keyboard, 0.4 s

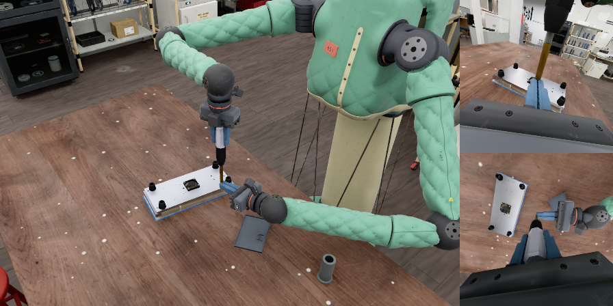R -29 722 977, 1 100 0, 89 0 -46, 29. L -20 908 971, -75 13 65, 65 0 76, 1. Base. Camera 1061, 0 62 78, 100 0 0

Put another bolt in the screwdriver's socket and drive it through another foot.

R> d2 f1 s2 q21 x10 L> x1
